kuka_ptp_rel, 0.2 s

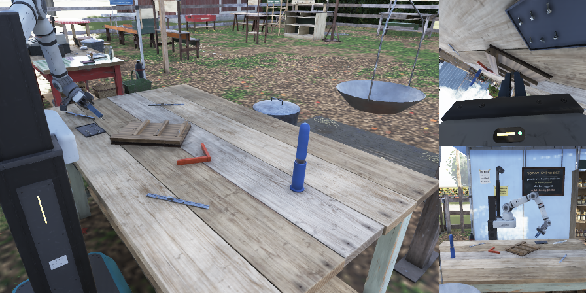R joints 26 61 97 -49 65 -59, 402 -334 90, -66 -44 -61, 75 -44 -49, 6. Torso joints 585. Base. Camera -1012 9 578, 73 -53 -44, -59 -81 0

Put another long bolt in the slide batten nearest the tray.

PTP_REL {A1 3.85, A2 -0.69, A3 -1.57, A4 6.19, A5 0.61, A6 -7.16}
GRIP(0.0)
